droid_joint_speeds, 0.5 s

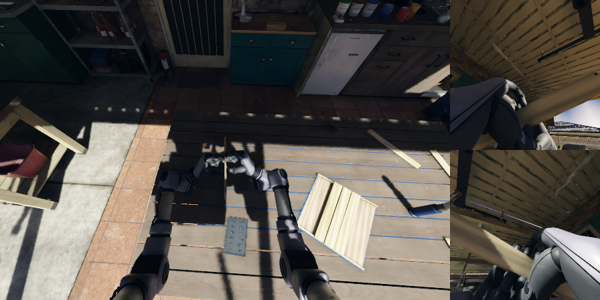R joints 15 -1 73 124 -71 -70, 515 8 1004, 6 100 0, 49 -3 87, 21, tips 15 20 108, 23 70 109, 5 43 72, -11 40 63, -27 38 57. L joints 13 0 77 123 -73 -66, 495 -5 1009, 0 -100 0, -49 0 -87, 20, tips 15 -23 109, 23 -71 110, 5 -45 63, -12 -43 56, -28 -40 51. Torso joints 578. Base. Head 0 60. Camera 227 0 1595, 50 0 -87, 0 -100 0

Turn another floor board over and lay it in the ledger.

[0.00, 0.00, 0.00, 0.00, 0.00, 0.00, 0.95, 0.003, 0.021, -0.005, 0.000, -0.016, -0.008, 0.000, 0.000, -0.010, 0.000, 0.000, -0.008, 0.000, 0.000, -0.006, 0.00, 0.00, 0.00, 0.00, 0.00, 0.00, 0.94, 0.000, 0.000, 0.000, 0.000, 0.000, 0.000, 0.000, 0.000, 0.000, 0.000, 0.000, 0.000, 0.000, 0.000, 0.000, 0.000, 0.000, 0.000, 0.000, 0.00, 0.00]
